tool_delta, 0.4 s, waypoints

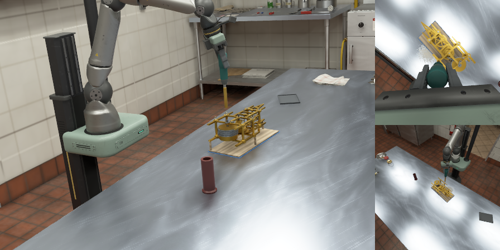R 105 370 1776, 27 96 6, 24 0 -97, 35. Base. Camera 1443, -3 32 95, 100 9 0

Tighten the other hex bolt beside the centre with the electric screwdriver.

R495501507500500499490 B500500501
